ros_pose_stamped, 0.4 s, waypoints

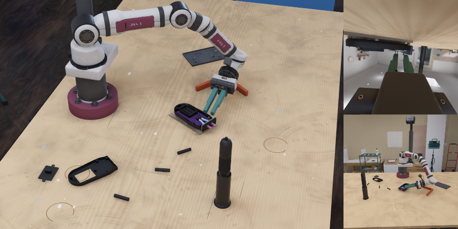R 404 9 47, -18 -94 -28, 98 -19 0, 13. Camera 686 -1460 1160, -21 77 -60, 96 26 -1
pose: {position: {x: 0.4044, y: 0.0088, z: 0.0474}, orientation: {x: 0.617, y: 0.509, z: -0.463, w: 0.382}}
gripper: {position: 0.0131}

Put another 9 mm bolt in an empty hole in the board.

pose: {position: {x: 0.4043, y: 0.0098, z: 0.0502}, orientation: {x: 0.618, y: 0.513, z: -0.463, w: 0.376}}
